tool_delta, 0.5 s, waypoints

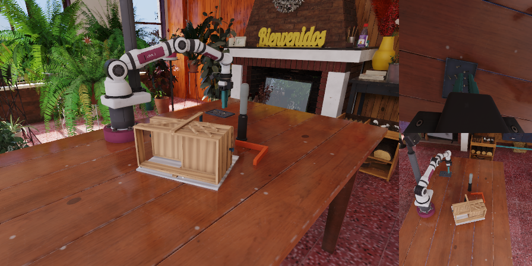R 137 335 1287, 0 100 0, -61 0 -80, 11. Camera 395, 0 36 93, 100 1 0

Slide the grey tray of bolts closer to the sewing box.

R466527539500500512500
